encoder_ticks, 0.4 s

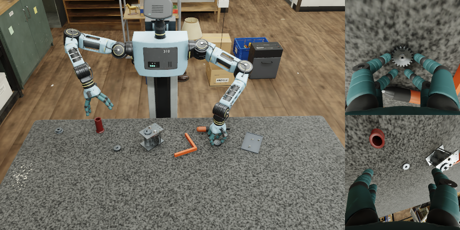R joints 29 107 -31 127 -69 61 114, 391 -330 205, 23 28 -93, -3 96 28, 112, tips 19 -66 131, 19 66 131, -19 66 131, -19 -66 131. L joints 62 63 -82 99 77 -77 144, 446 307 15, -4 -2 -100, 30 -95 0, 43, tips 19 30 131, 19 -30 131, -19 -17 131, -19 11 131. Torso joints 659. Base. Camera 1597 44 1146, -77 1 -63, 2 100 0
2377,3271,1690,3491,1262,2737,3343,112,19,-66,131,19,66,131,-19,66,131,-19,-66,131,2756,2761,1113,3173,2923,1175,3691,43,19,30,131,19,-30,131,-19,-17,131,-19,11,131,659,0,0,2048

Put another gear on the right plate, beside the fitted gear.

2377,3270,1691,3491,1262,2738,3343,112,19,-66,131,19,66,131,-19,66,131,-19,-66,131,2755,2760,1112,3170,2924,1176,3689,13,19,14,126,19,-6,124,-19,5,121,-19,-10,119,659,0,0,2048
